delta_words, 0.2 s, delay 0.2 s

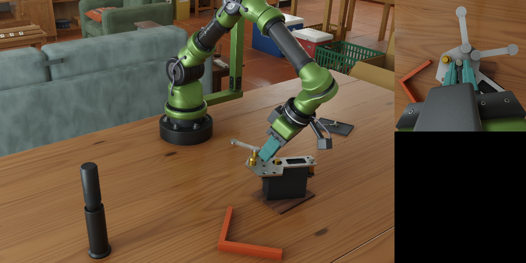R 166 520 901, -39 88 28, 60 1 80, 14. Camera 647, 0 46 89, 100 0 0

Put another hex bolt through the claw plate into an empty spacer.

R down 8 close 13
